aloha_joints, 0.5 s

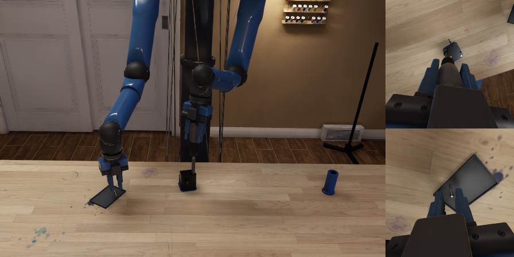R joints 12 25 53 0 -78 -36, 562 -314 47, 0 1 -100, 41 -91 -1, 22. L joints -29 18 96 0 -102 0, 515 -31 230, 19 -12 -98, -49 -87 1, 37. Torso joints 781. Base. Camera 1633 -74 877, -88 3 -48, 2 100 3
[-0.512, 0.313, 1.680, 0.008, -1.773, 0.001, 0.40, 0.203, 0.440, 0.921, 0.004, -1.361, -0.625, 0.23, 0.781, 0.000, 0.000, 0.000]

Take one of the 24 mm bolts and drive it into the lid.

[-0.511, 0.307, 1.661, 0.009, -1.747, 0.000, 0.00, 0.203, 0.444, 0.913, 0.004, -1.358, -0.625, 0.23, 0.781, 0.000, 0.000, 0.000]
